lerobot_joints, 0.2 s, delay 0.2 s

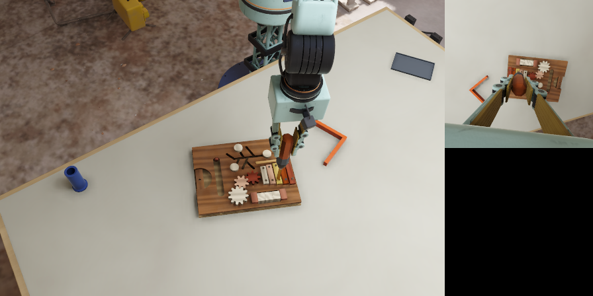R joints 36 51 96 -2 33 -8, 691 -491 222, -1 -1 -100, -46 -89 1, 33. Torso joints 295. Base. Camera 1098 -937 1103, -47 29 -83, 54 84 -1
{"j1.pos": 36.2, "j2.pos": 51.4, "j3.pos": 96.1, "j4.pos": -1.9, "j5.pos": 33.1, "j6.pos": -7.6, "grip.pos": 19, "t1.pos": 295.0, "forward.pos": 0.0, "left.pos": 0.0, "turn_left.pos": 0.0}

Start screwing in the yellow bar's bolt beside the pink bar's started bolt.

{"j1.pos": 36.0, "j2.pos": 51.4, "j3.pos": 96.2, "j4.pos": -1.6, "j5.pos": 33.0, "j6.pos": -7.6, "grip.pos": 0, "t1.pos": 295.1, "forward.pos": 0.0, "left.pos": 0.0, "turn_left.pos": 0.0}
